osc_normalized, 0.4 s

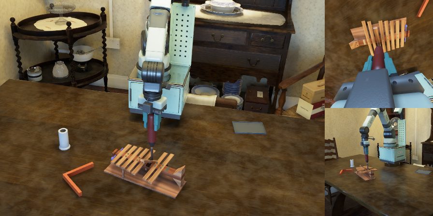R 438 65 232, -2 0 -100, -25 -97 0, 32. Camera 1684 339 1072, -84 -16 -51, -21 98 4

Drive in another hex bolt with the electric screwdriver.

[0.009, -0.001, 0.005, 0.000, 0.000, 0.000, 1.00]
